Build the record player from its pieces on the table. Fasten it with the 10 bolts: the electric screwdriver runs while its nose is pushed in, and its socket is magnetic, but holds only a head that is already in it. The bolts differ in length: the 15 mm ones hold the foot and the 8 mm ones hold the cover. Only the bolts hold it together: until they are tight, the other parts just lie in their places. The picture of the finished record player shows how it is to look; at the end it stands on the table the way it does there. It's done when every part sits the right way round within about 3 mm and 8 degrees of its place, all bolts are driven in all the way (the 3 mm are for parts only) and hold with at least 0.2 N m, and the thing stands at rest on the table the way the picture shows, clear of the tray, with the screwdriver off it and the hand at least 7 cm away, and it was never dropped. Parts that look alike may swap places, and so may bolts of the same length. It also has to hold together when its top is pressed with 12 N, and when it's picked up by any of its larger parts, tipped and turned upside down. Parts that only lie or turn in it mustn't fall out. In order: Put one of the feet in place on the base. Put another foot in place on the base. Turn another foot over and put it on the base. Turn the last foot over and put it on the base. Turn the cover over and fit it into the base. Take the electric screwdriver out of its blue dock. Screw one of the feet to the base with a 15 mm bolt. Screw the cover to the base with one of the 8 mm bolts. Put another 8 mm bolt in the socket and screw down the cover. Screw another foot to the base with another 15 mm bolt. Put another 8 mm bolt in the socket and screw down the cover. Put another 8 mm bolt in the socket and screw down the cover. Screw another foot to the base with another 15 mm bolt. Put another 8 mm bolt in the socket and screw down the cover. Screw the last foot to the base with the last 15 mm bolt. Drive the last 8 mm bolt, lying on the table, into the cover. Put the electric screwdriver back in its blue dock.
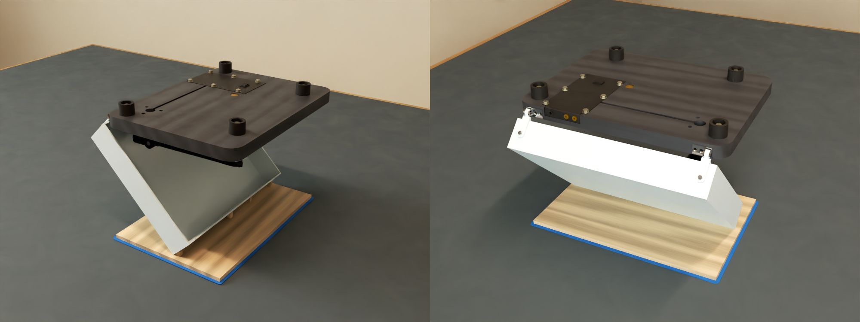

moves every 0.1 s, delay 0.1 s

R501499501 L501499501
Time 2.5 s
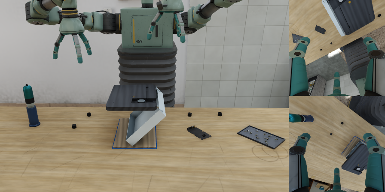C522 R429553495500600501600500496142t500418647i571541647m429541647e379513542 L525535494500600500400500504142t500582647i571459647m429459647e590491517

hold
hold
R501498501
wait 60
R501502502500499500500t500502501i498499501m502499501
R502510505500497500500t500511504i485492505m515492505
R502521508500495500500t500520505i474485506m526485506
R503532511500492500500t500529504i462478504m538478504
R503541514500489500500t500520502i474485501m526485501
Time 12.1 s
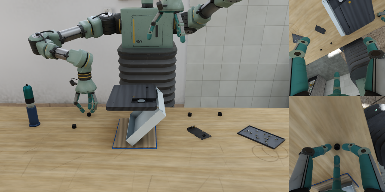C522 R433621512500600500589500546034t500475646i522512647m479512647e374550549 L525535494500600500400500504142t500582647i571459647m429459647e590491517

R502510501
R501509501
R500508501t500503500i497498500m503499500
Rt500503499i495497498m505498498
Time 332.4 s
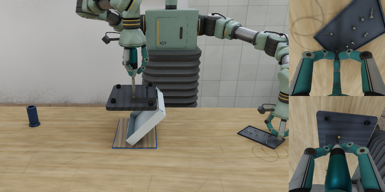C522 R490561464502600501544498590023t500481646i521508646m487512646e443506517 L628625453500600499446500584011t500514633i512493632m488493633e646548521

Rt501525485
Rt501525485
Rt501525485
Rt501525485
Rt501525485
Rt501525485
Rt501525485
Rt501525485
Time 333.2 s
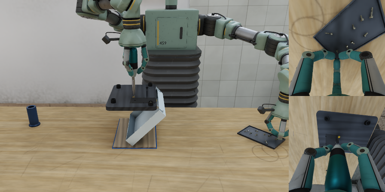C522 R490561464502600501544498590023t500481646i521508646m487512646e443506517 L628625453500600499446500584011t500514633i512493632m488493633e646548521

Rt501525485
Rt501525485
Rt501525485
Rt501525485
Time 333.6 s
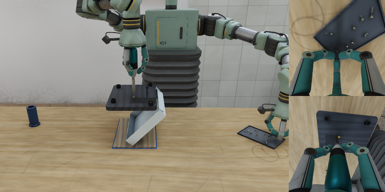C522 R490561464502600501544498590023t500481646i521508646m487512646e443506517 L628625453500600499446500584011t500514633i512493632m488493633e646548521

Rt501525485
Rt501525485
Rt501525485
Rt501525485i467482476
Rt501525485
Rt501525485
Rt501525485
Rt501525485
Rt501525485
Rt501525485
Rt501525485m528481476
Rt501525485
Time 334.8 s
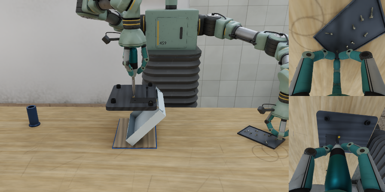C522 R490561464502600501544498590023t500481646i521508646m487512646e443506517 L628625453500600499446500584011t500514633i512493632m488493633e646548521

Rt501525485
Rt501525485
Rt501526485
Rt501526485
Rt501525485
Rt501525485
Rt501525485
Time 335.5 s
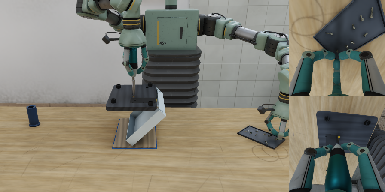C522 R490561464502600501544498590023t500481646i521509646m487511646e443506517 L628625453500600499446500584011t500514633i512493632m488493633e646548521

Rt501526485
Rt501525485
Rt501525485
Rt501525485
Rt501525485
Rt501525485
Rt501525485m529482477
Rt501525485
Rt501525485
Rt501525485
Rt501525485 L500500502
R500500500t501525485 L499503502
R499501500t501525485 L499506503
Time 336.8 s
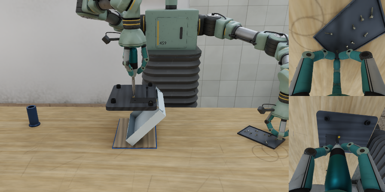C522 R490561464502600501544498590023t500481646i521508646m487512646e443506517 L628626454500600499446500584011t500514633i512493632m488493633e646549521

R499502500t501525485 L499507502
R499501501t501525485 L499506502
R500501501t501525485m528482477 L499505501
R500500502t501525485 L499505502
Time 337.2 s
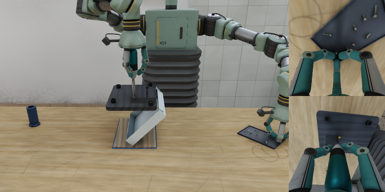C522 R490562463502600501544498590023t500481646i521508646m487512646e443507517 L628628454500600499446500584011t500514633i512493632m488493633e645550521

Rt501525485
Rt501525485
Rt501525485 L500501502
Rt501525485 Lm498499501
Rt501525485 Lm498499502
Rt501525485
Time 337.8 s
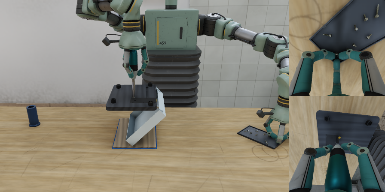C522 R490562463502600501544498590023t500481646i521508646m487512646e443507517 L628629454500600499446501584011t500514633i512493632m489494632e645551521

Rt501525485 Lm497499503
Rt501525485
Rt501525485 Lm497498503
Rt501525485 Lm497498503
Rt501525486
Rt501525486 Lm496498503
Rt501525485 Lt500499499i499501499m499500501
R500498500t501525485 L500502502t500497498i496502497m503502498
Rt501525485 Lt500496497i495503496m505503497
R500498500t501525485 Lt500495498i494503497m506503497
R499498500t501525485
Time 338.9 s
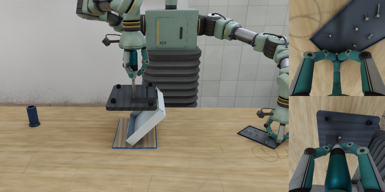C522 R490562463502600501544498590023t500481646i521508646m487512646e443507517 L628629454500600499446501584002t500510630i508496629m493496629e645551521

Rt501525485 Lt500497499i496502498
Rt501525485 Li496502498
Rt501525485 Lt500500501i499501500m501500501
R500499502t501525485
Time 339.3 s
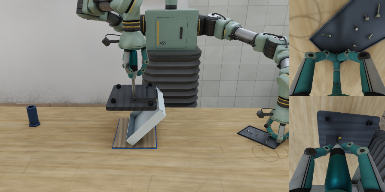C522 R490562463502600501544498590023t500481646i521508646m487512646e443507517 L628629454500600499446501584000t500509631i507496630m494496629e645551521

Rt501525485 Lt500499500i498501499m501501500
R500500502t501525485 Lm501501500
Rt501525485
Rt501525485
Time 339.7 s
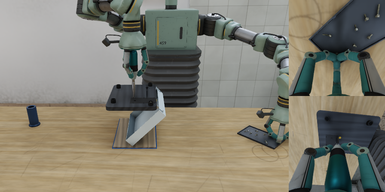C522 R490563463502600501544498590023t500481646i521508646m487512646e443507517 L628629454500600499446501584000t500509631i507496631m494496630e645551521

R500499501t501525485
Rt501525485
Rt501525485
R500499502t501525485
R500499503t501525485
R499499503t501525485 L499499502
R498499502t501525485 L499498502
